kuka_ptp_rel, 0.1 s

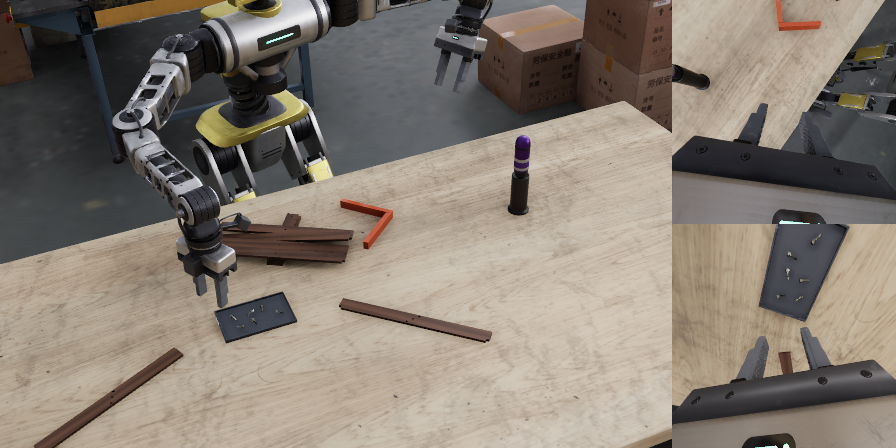R joints 84 50 -87 51 86 -88 75, 536 -462 96, -3 -4 -100, 96 27 -4, 46. L joints 87 78 -73 111 113 -86 -46, 387 280 229, 6 -43 -90, -99 -14 0, 45. Torso joints 352. Base. Camera 1706 -931 1139, -68 44 -59, 59 81 -7

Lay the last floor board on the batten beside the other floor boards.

R: PTP_REL {A1 -0.57, A2 0.18, A3 -0.40, A4 -2.03, A5 -2.71, A6 2.35, A7 -0.70}
